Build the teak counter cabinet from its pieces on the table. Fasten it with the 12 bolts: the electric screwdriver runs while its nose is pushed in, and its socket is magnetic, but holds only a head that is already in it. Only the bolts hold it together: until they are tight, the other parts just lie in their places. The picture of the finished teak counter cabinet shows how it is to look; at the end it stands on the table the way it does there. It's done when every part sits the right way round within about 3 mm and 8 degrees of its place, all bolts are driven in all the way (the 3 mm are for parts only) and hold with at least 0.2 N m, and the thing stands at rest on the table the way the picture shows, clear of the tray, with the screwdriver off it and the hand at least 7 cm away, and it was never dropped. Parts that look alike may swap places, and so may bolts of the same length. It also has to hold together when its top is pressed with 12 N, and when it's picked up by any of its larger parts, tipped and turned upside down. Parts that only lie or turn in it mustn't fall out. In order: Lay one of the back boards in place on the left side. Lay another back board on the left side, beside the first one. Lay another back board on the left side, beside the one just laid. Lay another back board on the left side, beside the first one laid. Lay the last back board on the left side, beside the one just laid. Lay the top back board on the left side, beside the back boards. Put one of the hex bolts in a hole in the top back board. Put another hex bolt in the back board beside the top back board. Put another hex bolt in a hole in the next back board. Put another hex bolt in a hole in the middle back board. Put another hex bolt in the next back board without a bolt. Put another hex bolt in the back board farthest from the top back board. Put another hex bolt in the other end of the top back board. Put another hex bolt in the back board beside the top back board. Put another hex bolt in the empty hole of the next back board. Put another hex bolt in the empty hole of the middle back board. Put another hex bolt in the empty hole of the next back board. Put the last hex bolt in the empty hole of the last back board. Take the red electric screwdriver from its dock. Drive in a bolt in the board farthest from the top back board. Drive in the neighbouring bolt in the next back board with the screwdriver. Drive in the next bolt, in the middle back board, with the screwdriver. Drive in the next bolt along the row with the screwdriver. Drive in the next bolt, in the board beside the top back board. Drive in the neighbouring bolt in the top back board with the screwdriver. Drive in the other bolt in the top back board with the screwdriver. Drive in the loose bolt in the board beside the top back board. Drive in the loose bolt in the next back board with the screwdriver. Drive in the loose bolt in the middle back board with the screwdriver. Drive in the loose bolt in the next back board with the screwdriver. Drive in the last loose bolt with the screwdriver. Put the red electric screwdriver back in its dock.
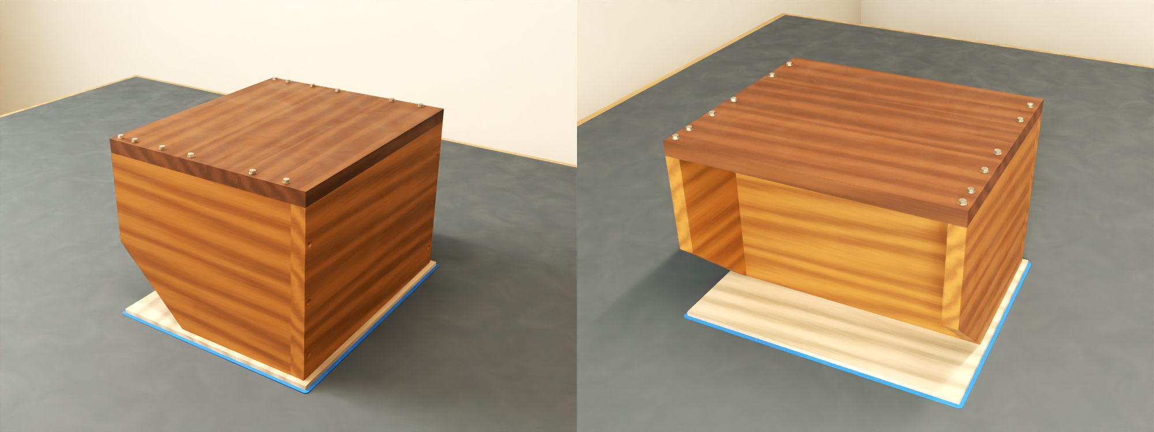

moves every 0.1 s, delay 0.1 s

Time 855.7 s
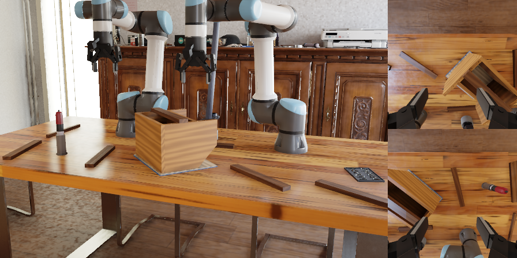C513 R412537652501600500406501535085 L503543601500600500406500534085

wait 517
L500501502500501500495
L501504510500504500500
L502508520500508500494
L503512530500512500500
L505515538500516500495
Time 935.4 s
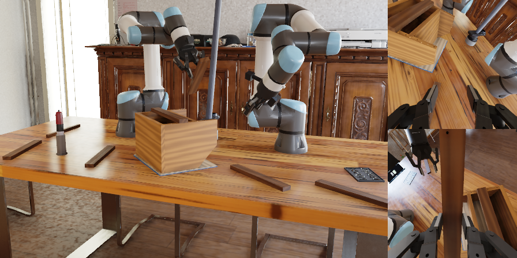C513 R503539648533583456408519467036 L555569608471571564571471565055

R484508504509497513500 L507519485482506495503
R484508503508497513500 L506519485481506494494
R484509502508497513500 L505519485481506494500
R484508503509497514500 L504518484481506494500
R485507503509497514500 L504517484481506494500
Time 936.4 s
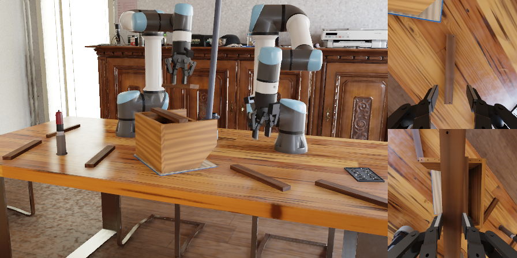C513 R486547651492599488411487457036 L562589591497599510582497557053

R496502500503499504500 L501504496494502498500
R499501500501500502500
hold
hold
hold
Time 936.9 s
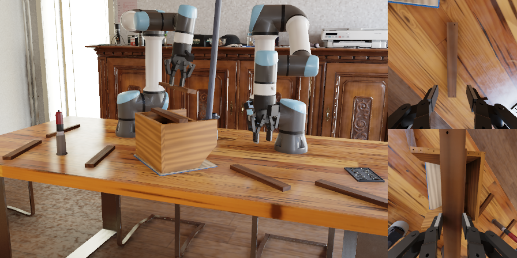C513 R484549651485599492412483455036 L562591588500600501584500555053

hold
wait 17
R500504499
R501511497
R502520495
R502529493500500499500
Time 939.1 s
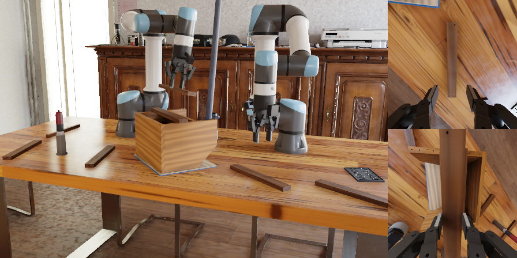C513 R484552650485599492412483455036 L562591588500600500584500555053

R503534493
R503533495500500499500
R503528496
R501521498
R500514499
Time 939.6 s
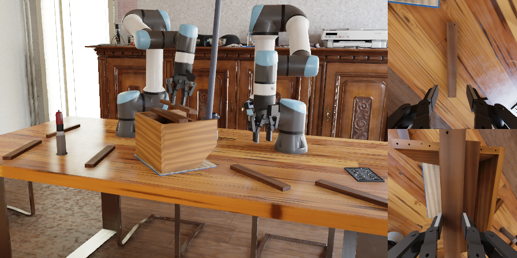C513 R486568647486599493412484455036 L562591588500600500584500555053

R499511499
R499510499
R499507499
R499504500
R499502500
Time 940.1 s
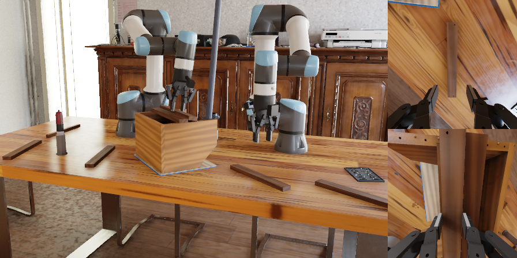C513 R485574647486599493412484455036 L562591588500600500584500555053

R500502500
R500502500
hold
R500502500
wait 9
R500502500500500500515
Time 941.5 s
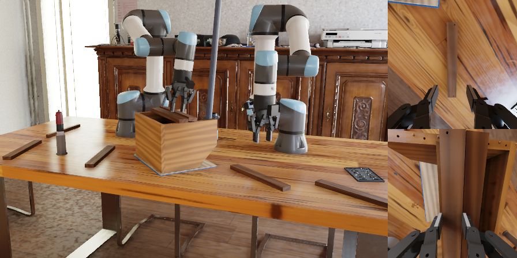C513 R485574647486599493412484455036 L562591588500600500584500555053

R500502500500500500508
hold
hold
hold
R498499499
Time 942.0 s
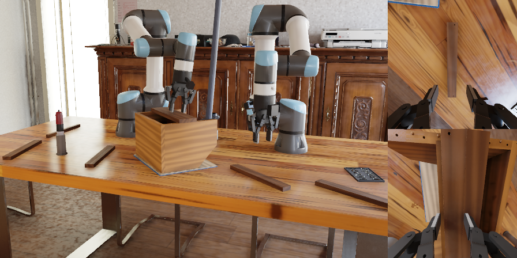C513 R485575647486599493412484455044 L562591588500600500584500555053

R497499499
R497500499
R497500498
hold
R499500500
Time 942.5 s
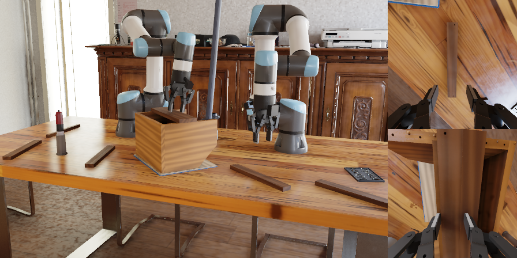C513 R483575646486599493412484455044 L562591588500600500584500555053

R499500500
hold
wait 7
R501497501
R504491502
R507483504500500500504
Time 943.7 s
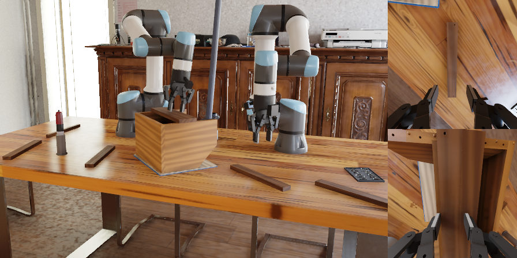C513 R484574646486599493412484455044 L562591588500600500584500555053

R507474507
R505465508500499500504
R502459508
R499459508
R498464507501501500500
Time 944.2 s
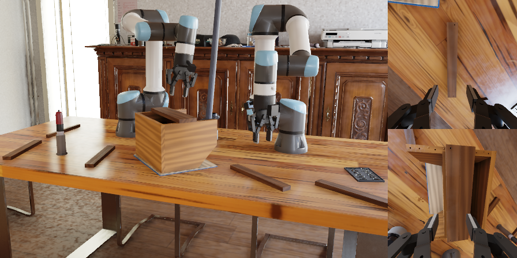C513 R486556650486599492413484454052 L562591588500600501584500555053

R498471506
R499479504
R499486502
hold
R500499500
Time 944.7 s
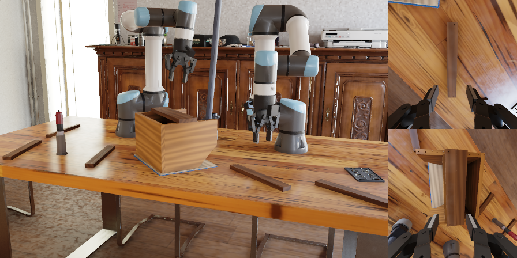C513 R485544653486599493412484455052 L562591588500600500584500555053

hold
hold
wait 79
L500503500500500500503
L499512501500500500503
L498524502500500500494
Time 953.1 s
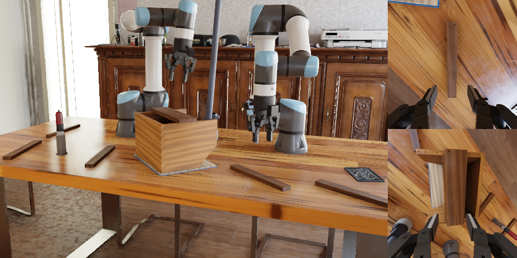C513 R485544653486599493412484455052 L562592588500600500584500555056

L497536504
L496543505499501500500
L496544505
L497539504
L498529503
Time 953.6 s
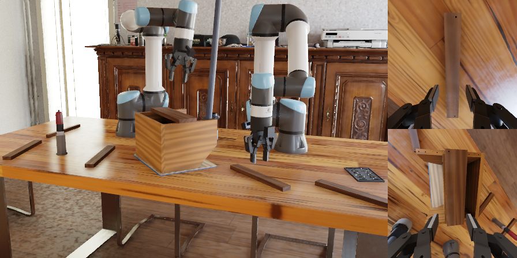C513 R485544653486599493412484455052 L561612590500600500584500554051

L499520502
L500516501
L500513501
L500509500
hold
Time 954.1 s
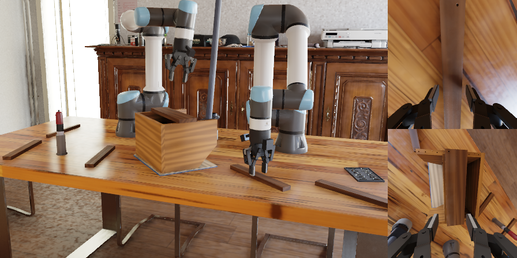C513 R485544653486599493412484455052 L560622591500600500584500554051

L501502499
hold
hold
hold
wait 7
L500500500500500500480
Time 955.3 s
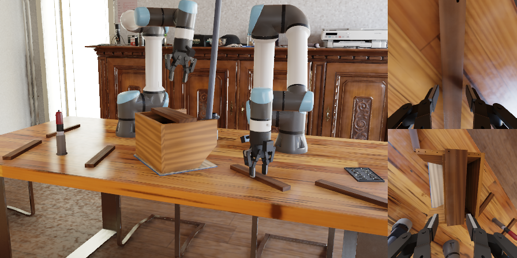C513 R485544653486599493412484455052 L561623591500600500584500554051

hold
hold
hold
hold
L500500500500500500492
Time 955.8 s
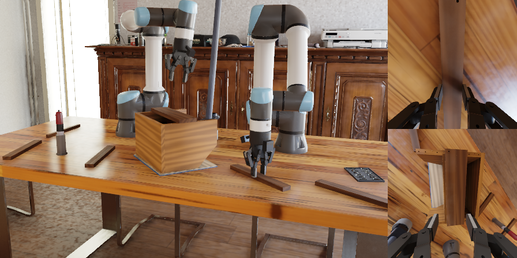C513 R485544653486599493412484455052 L561623591500600500584500554036

hold
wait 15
L500496500
L500488500
L500478500
R499500500 L500471501
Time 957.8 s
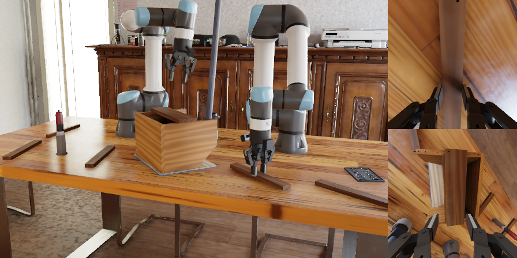C513 R485544653486599493412484455052 L561621591500600500584500554036

R492499501500501500500 L498465504
R479498502500503499500 L493460511500501501500
R467497503500506498500 L488458518
R458497504501508498500 L485459524500502501500
R452496505501509499500 L484462529500502501500
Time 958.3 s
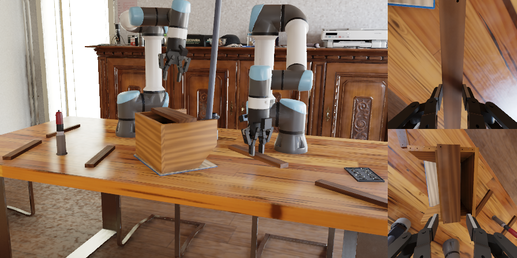C513 R477544653487599494410486459052 L558602596499600499585502553036

R451496506501510499500 L483466532500502502500
R450496506500510499500 L482468532500502502500
R450496506500509499500 L482471530500503502500
R449496507501509499500 L481471529
R449496507501510499500 L481471528500502502500
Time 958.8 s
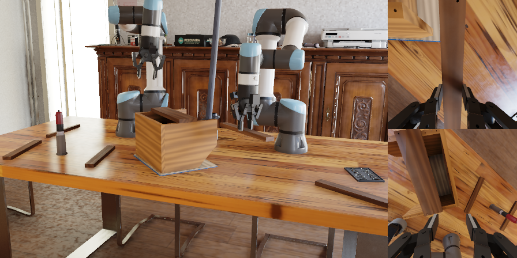C513 R451542656490599496404489475052 L549583612496600497587505549036

R450497507501510499500 L480472527
R449497507501510499500 L477473526500502502500
R449497507500510499500 L474476525500502502500
R449496506500510499500 L471477522500501502500
R450496506501509499500 L467479520500501502500
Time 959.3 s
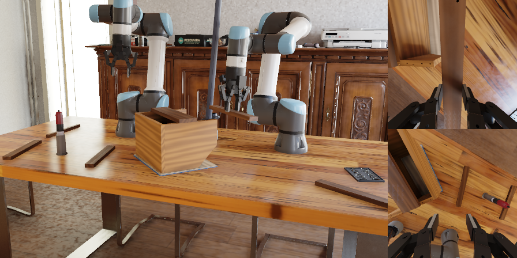C513 R423540660494600499400494494052 L537569627493600496588508546036

R449497506501509499500 L464482519500500502500
R448497507500510499500 L463483519499500503500
R448497507500510499500 L462483519499500503500
R449496507501509499500 L462483518499500503500
R448496508501510499500 L461484517499500503500
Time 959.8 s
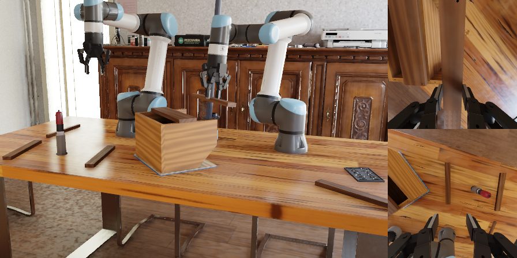C513 R395538664497600499401497512052 L518558638489599494588512546036

R450497509500510499500 L462484517499501503500
R453497508500508499500 L465484516499501503500
R462498506500507499500 L472487513
R473500504500505500500 L480491510500500502500
R484499502500503501500 L488494506
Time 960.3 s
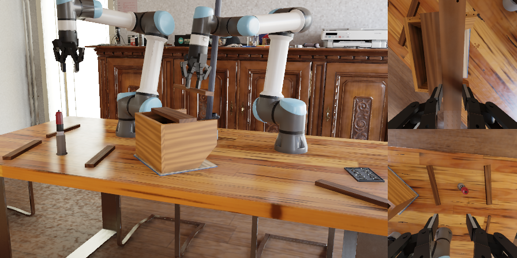C513 R370536668501600500404501528052 L499550647486599492588516545036

hold
R499500500 L499499500
hold
hold
R500500500
hold
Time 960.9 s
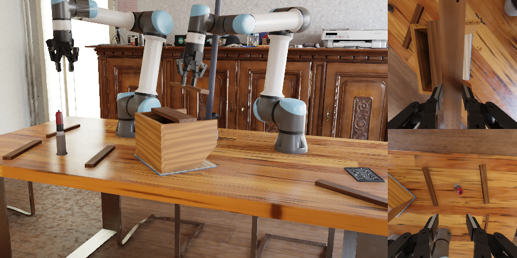C513 R366536669500600500405500530052 L496548648485599492588517545036

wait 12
L499505501
L498513503499500500500
L497523504
L496530505499500501500
L495532504
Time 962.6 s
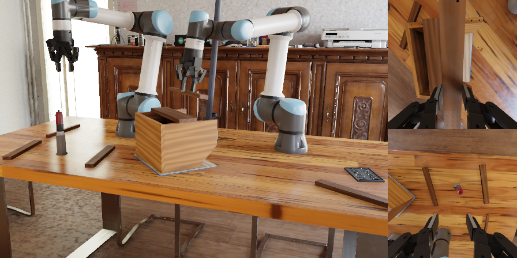C513 R366536669500600500405500530052 L495556649485598491588517545036

L495532504500500502500
L497526503
L499518501
L500514500
L500512500
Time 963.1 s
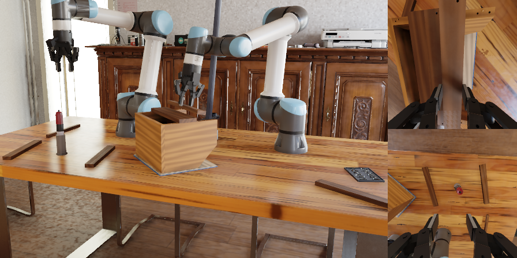C513 R366536669500600500405500530052 L493570651483598491587519545036

L500509500
L500506500
L499504500
L499503500
L500502500
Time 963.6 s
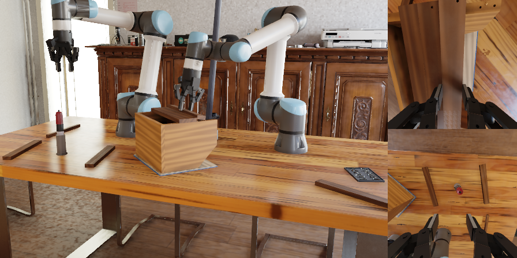C513 R366536669500600500405500530052 L493574651483598491587519545036

L500502500
L500502500
L500501501
L500501501
L500501500500500500500
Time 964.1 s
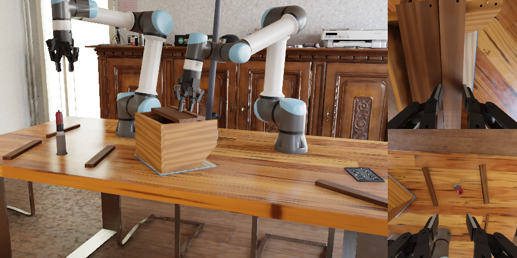C513 R366536669500600500405500530052 L493575651483598491587519545036

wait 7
L500501500500500500515
L500501500500500500508
hold
hold
hold
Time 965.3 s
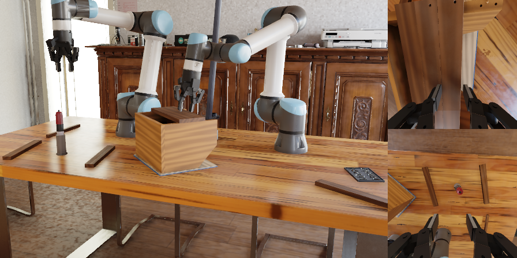C513 R366536669500600500405500530052 L493575651483598491587519545044

L499500499
L497500498
L496500498
L497500499
hold
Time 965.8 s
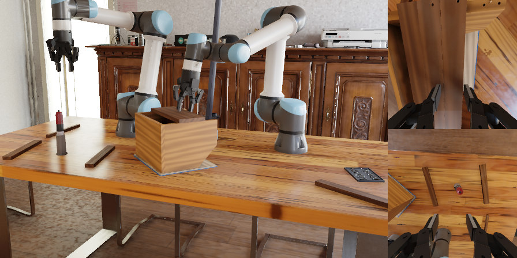C513 R366536669500600500405500530052 L492575650483598491587519545044

L499500500
hold
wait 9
L502496501
L505490502500500500504
L508481503
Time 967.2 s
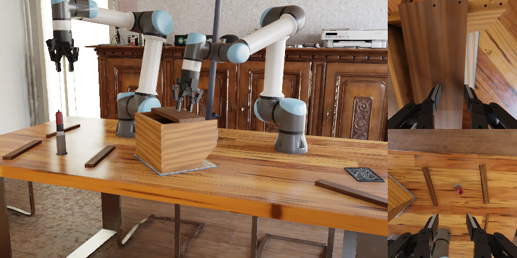C513 R366536669500600500405500530052 L492574650483598491587519545044

L510472502500500500503
L509463499
L508458496
L506459495
L505464495
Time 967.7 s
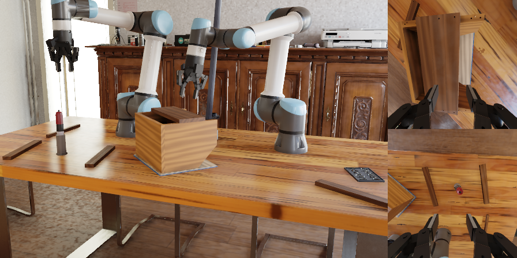C513 R366536669500600500405500530052 L497558650483598491587520545052

L505471495
L504480497
L502489499
hold
hold
